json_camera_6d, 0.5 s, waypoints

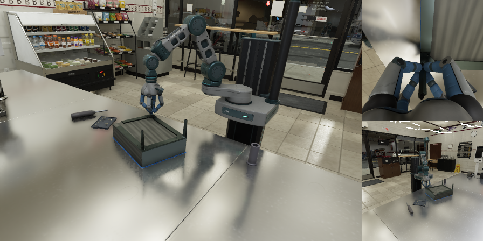R -160 -55 1288, -3 92 39, -99 -7 10, 9, tips 0 -15 153, 16 0 153, 0 13 151, -16 0 153. Base. Camera 1358, 5 -91 -41
{"arm": {"position": [-0.160, -0.055, 1.288], "rotation": [-0.120, 0.387, -0.914, -0.992, -0.072, 0.100], "gripper": 0.009, "thumb": [0.000, -0.015, 0.153], "index": [0.016, 0.000, 0.153], "middle": [0.000, 0.013, 0.151], "ring": [-0.016, 0.000, 0.153]}, "base": [0.000, 0.000, 0.000]}

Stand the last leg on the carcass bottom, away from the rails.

{"arm": {"position": [-0.162, -0.054, 1.286], "rotation": [-0.121, 0.395, -0.911, -0.992, -0.069, 0.101], "gripper": 0.000, "thumb": [0.000, -0.013, 0.151], "index": [0.006, 0.003, 0.147], "middle": [0.001, 0.008, 0.148], "ring": [-0.007, 0.003, 0.148]}, "base": [0.000, 0.000, 0.000]}
